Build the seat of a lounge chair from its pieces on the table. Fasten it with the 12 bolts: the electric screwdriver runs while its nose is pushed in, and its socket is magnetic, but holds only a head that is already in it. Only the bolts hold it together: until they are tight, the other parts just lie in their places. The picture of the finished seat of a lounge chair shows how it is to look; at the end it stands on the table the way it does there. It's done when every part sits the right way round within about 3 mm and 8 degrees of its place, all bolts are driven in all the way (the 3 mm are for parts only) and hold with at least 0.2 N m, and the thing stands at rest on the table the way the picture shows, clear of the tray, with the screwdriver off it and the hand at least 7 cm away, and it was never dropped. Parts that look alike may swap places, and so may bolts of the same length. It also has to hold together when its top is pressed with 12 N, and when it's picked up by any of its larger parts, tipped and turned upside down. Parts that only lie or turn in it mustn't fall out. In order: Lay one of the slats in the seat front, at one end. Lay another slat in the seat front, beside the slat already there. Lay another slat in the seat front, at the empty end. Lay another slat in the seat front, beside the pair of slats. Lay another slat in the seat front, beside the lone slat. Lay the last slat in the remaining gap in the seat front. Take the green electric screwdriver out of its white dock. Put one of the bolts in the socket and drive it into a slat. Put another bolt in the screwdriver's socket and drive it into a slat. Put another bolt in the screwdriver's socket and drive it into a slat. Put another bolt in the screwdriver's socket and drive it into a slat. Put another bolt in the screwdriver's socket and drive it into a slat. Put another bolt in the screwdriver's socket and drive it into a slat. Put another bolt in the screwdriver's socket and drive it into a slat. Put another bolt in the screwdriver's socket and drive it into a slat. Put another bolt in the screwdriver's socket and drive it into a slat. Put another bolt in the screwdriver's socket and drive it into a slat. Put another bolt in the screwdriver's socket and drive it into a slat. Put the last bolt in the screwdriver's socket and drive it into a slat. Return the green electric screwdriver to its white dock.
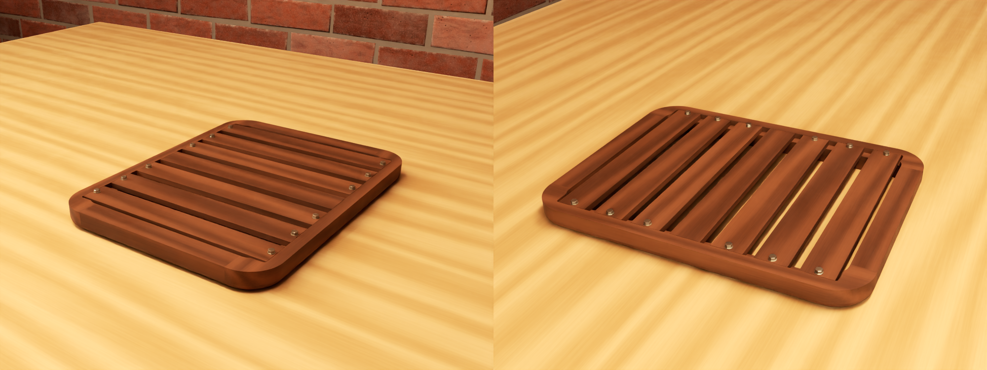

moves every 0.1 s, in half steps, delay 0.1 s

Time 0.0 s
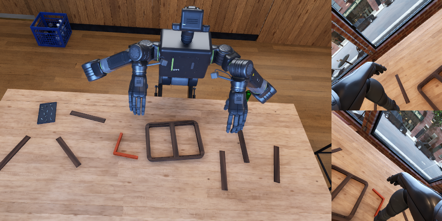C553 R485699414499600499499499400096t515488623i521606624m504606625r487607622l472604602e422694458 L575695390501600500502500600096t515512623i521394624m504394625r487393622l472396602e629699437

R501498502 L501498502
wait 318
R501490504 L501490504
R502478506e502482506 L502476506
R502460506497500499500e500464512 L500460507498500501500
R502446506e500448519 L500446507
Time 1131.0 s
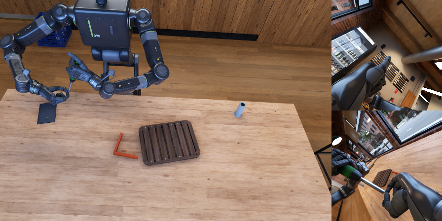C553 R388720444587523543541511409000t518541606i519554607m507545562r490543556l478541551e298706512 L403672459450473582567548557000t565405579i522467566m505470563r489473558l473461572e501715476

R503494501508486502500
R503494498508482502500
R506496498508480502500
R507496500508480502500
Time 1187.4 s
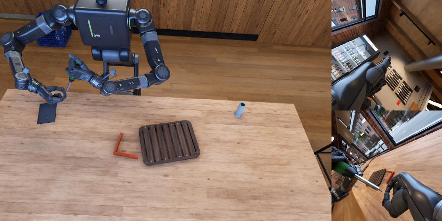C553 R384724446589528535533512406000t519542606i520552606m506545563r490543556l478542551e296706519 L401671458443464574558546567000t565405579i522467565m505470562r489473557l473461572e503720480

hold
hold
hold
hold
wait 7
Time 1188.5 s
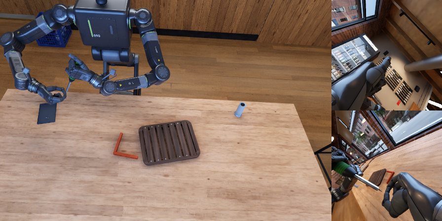C553 R384724446589528535533512406000t519542606i520552606m506545563r490543556l478542551e296706519 L401671458443464574558546567000t565405579i522467565m505470562r489473557l473461572e503720480

hold
hold
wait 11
R494502502
R482506502 L504498502
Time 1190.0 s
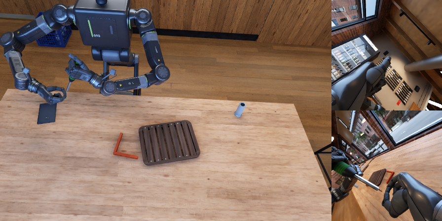C553 R383725446589528535533512406000t519542606i520552606m506545563r490543556l478542551e295706519 L401671458443464574558546567000t565405579i522467565m505470562r489473557l473461572e503720480

R460500500 L522504500499496498500
R442492500 L547512498499492496500
R442500500495500510500t499503498i500498499m500500502r500500501l501499501 L575518494502488492500
R454520499489502524500t499497500i499504501m500499507r500497503l501498503 L593522492503486491500
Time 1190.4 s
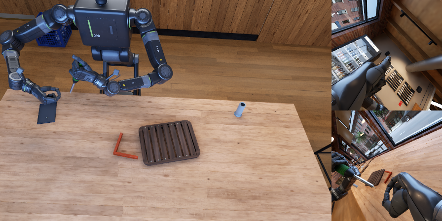C553 R373725446589530535533512406000t519542606i520552606m506545563r490543556l478542551e293705522 L408674457439465571556544570000t565405579i522467565m505470562r489473557l473461572e510720483

R458536499485502539500t499493501i499508502m500499507r500498506l501497506 L603524490503486491500
R451546498481504548500t499492501i498508501l500499505 L605528489503486491500
R444550498479504552500m500500502r500500503l500499503 L606528490502484489500
R442556500478504555500i500502500m500500502r500500502l500500502 L607530492502484489500
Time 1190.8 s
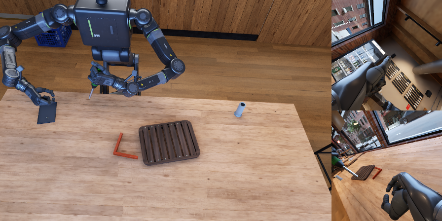C553 R364735445576558528527510404003t517534606i518560608m506544570r490540562l479539557e291699525 L428680454429467562551537578000t565405579i522467565m505470562r489473557l473461572e528717494

R444554498477504556500m500500502r500500502l500500502 L608526494502484489500
R441556498477504556500m500500502r500500502l500500502 L605526493503484491500
R440558496477504556500m500500502r500500502 L604526494503484491500
R442562495478504555500m500500502r500500502 L604526491502486489500
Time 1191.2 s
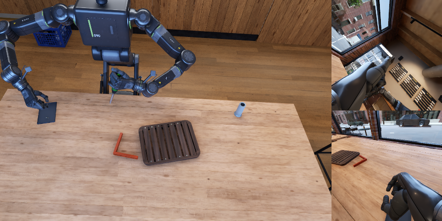C553 R351748444549586515522505403004t517533606i518561608m506544573r490540565l479539559e289695528 L448686452420471553544532584000t565405579i522467565m505470562r489473557l473461572e542711507

R451568494479504552500 L608526489504486488500
R460574497480504546500m500500501 L607524488504484488500
R474566500488502532500 L607526488502484489500
R487550502494500516500e504510495 L607528488502484489500
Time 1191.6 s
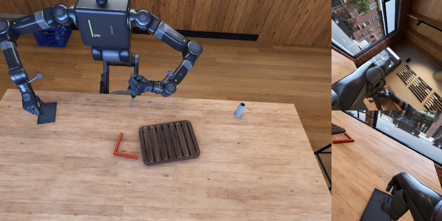C553 R342763443522598503519499402004t517533606i518561608m506544574r490540566l479539559e289696529 L469692449413477542536526589000t565405579i522467565m505470562r489473557l473461572e550703517

R496530501 L604528487503486491500
R497516499 L600526489505486490500
R497510502 L600526489504484488500
R498506501 L602526488504484488500
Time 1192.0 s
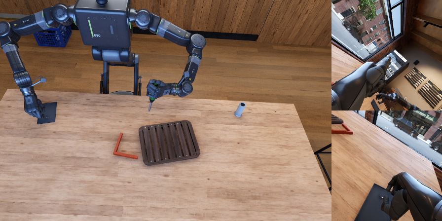C553 R342767443520598503519499402004t517533606i518561608m506544574r490540566l479539559e289697528 L489698446407482532528520594000t565405579i522467565m505470562r489473557l473461572e555698524

R498502501 L600526489502484489500
L600526492504484488500
L598528493504484488500
L601530494504484488500
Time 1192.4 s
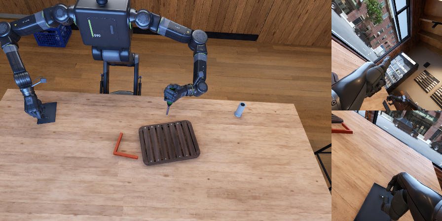C553 R342768443520598503519499402004t517533606i518561608m506544574r490540566l479539559e289697528 L509704443403488520519516597000t565405579i522467565m505470562r489473557l473461572e556694528

L594540494502486489500
L584550493503488491500
L553550497503492493500
L522544500
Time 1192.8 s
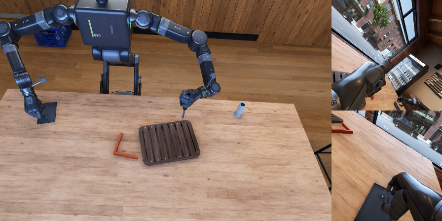C553 R342768443519598503519499402004t517533606i518561608m506544574r490540566l479539559e289697528 L525713441401494512511512599000t565405579i522467565m505470562r489473557l473461572e555697526

L501530502
L496518501
L498506501
L498504501
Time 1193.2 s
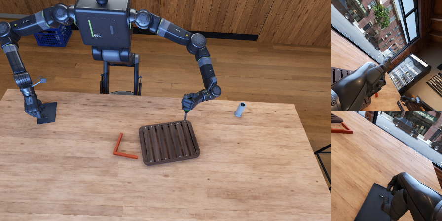C553 R342768443520598503519499402004t517533606i518561608m506544574r490540566l479539559e289697528 L525718441401494511511513599000t565405579i522467565m505470562r489473557l473461572e554700525

hold
L498498501501500497500
L498496501
hold
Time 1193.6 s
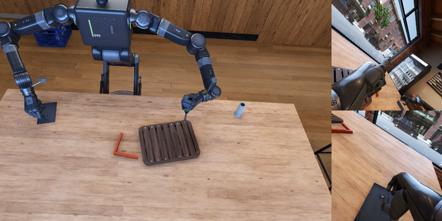C553 R342768443520598503519499402004t517533606i518561608m506544574r490540566l479539559e289697528 L526719441401494511511512599000t565405579i522467565m505470562r489473557l473461572e554700525

hold
hold
hold
hold
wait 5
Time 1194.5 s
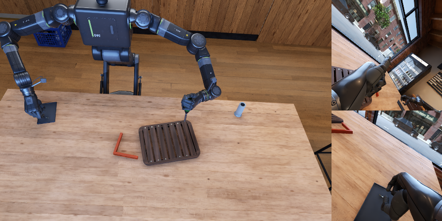C553 R342768443520598503519499402004t517533606i518561608m506544574r490540566l479539559e289697528 L525719441401494511511512599000t565405579i522467565m505470562r489473557l473461572e554700525

hold
hold
hold
hold
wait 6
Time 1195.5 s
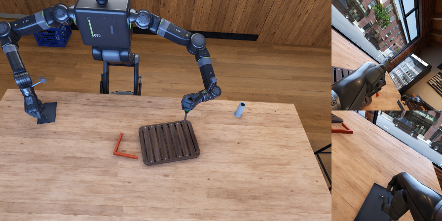C553 R342768443520598503519499402004t517533606i518561608m506544574r490540566l479539559e289697528 L525719441401494511511512599000t565405579i522467565m505470562r489473557l473461572e554700525

hold
hold
hold
hold
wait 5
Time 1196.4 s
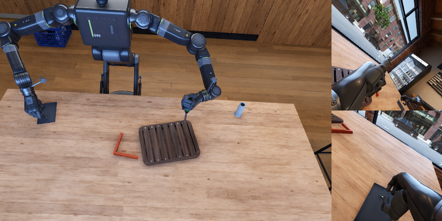C553 R342768443520598503519499402004t517533606i518561608m506544574r490540566l479539559e289697528 L525719441401494511511512599000t565405579i522467565m505470562r489473557l473461572e554700525

hold
hold
hold
hold
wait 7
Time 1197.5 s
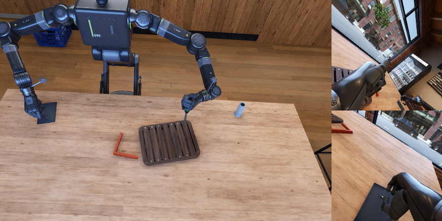C553 R342768443520598503519499402004t517533606i518561608m506544574r490540566l479539559e289697528 L525719441401494511511512599000t565405579i522467565m505470562r489473557l473461572e554700525

hold
L497502502
L497508502
L497508502
L497504499
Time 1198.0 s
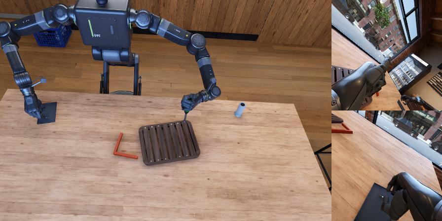C553 R342768443520598503519499402004t517533606i518561608m506544574r490540566l479539559e289697528 L525720441401494512511512599000t565405579i522467565m505470562r489473557l473461572e554700525

L497502499
hold
L499500503
L499500503
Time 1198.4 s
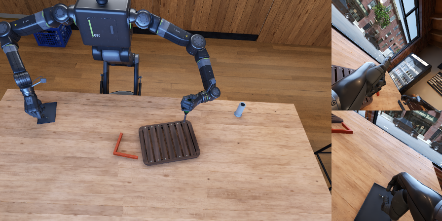C553 R342768443520598503519499402004t517533606i518561608m506544574r490540566l479539559e289697528 L525721441401494512511512599000t565405579i522467565m505470562r489473557l473461572e554701525

hold
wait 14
L498498501
L498506501
L498514501
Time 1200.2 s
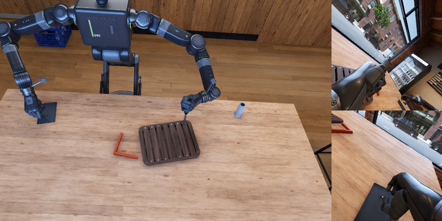C553 R342768443520598503519499402004t517533606i518561608m506544574r490540566l479539559e289697528 L525722441401495511511512599000t565405579i522467565m505470562r489473557l473461572e553701524

L498520501
L498520501
L498522501
hold
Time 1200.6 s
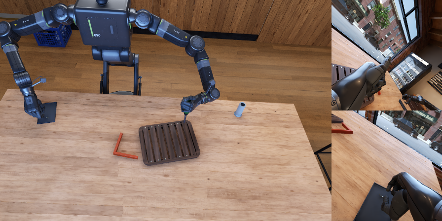C553 R341768443520598502519499402004t517533606i518561608m506544574r490540566l479539559e289697528 L525724442401496511511513599000t565405579i522467565m506470562r489473557l473461572e553703523

hold
hold
L502514499
hold
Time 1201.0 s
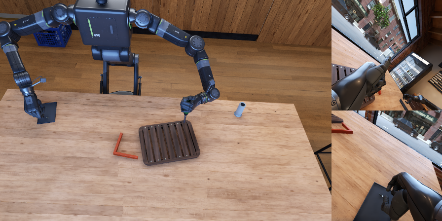C553 R341768443520598502519499402004t517533606i518561608m506544574r490540566l479539559e289697528 L525724442401496511511513599000t565405579i522467565m506470562r489473557l473461572e553703523

hold
hold
hold
L502514499
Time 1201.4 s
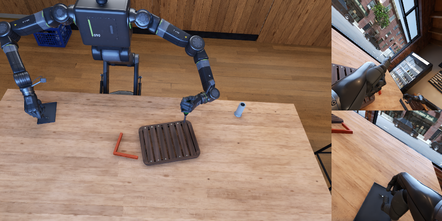C553 R341768443520598502519499402004t517533606i518561608m506544574r490540566l479539559e289697528 L525724442401496511511513599000t565405579i522467565m506470562r489473557l473461572e553703523

hold
hold
hold
L501514502
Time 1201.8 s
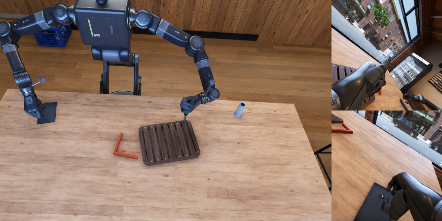C553 R341768443520598502519499402004t517533606i518561608m506544574r490540566l479539559e289697528 L525725441401496511511513599000t565405579i522467565m506470562r489473557l473461572e553703523

hold
L502514499
L502514499
hold
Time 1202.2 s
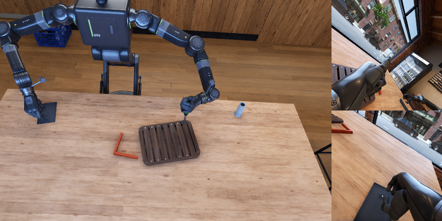C553 R341768443520598502519499402004t517533606i518561608m506544574r490540566l479539559e289697528 L525725441401496511511513599000t565405579i522467565m506470562r489473557l473461572e553703523

hold
hold
L502514499
hold
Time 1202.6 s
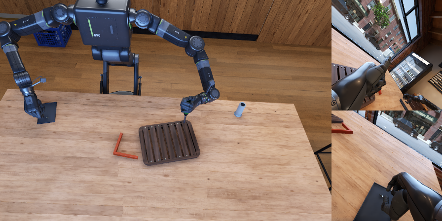C553 R341768443520598502519499402004t517533606i518561608m506544574r490540566l479539559e289697528 L525725441401496511511513599000t565405579i522467565m506470562r489473557l473461572e553703523

L500514500
hold
hold
L503514501
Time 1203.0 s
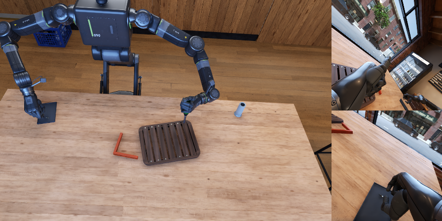C553 R341768443520598502519499402004t517533606i518561608m506544574r490540566l479539559e289697528 L525725441401496511511513599000t565405579i522467565m506470562r489473557l473461572e553703523

hold
hold
L500514500
hold
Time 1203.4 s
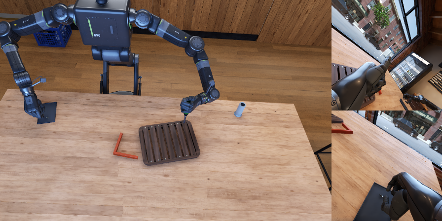C553 R341768443520598502519499402004t517533606i518561608m506544574r490540566l479539559e289697528 L525725442401496511511513599000t565405579i522467565m506470562r489473557l473461572e552703523

hold
L502514499
hold
hold
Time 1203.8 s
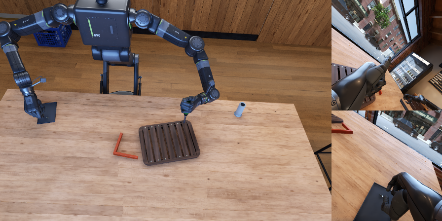C553 R341768443520598502519499402004t517533606i518561608m506544574r490540566l479539559e289697528 L525725441401496511510513599000t565405579i522467565m506470562r489473557l473461573e552703523

hold
hold
hold
hold
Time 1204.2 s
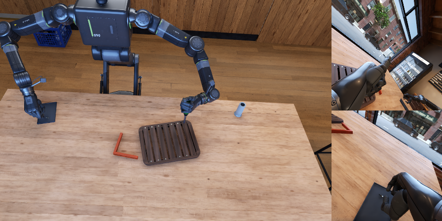C553 R341768443520598502519499402004t517533606i518561608m506544574r490540566l479539559e289697528 L525725441401496511511513599000t565405579i522467565m506470562r489473557l473461573e552703523

hold
hold
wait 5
Le490532507
hold
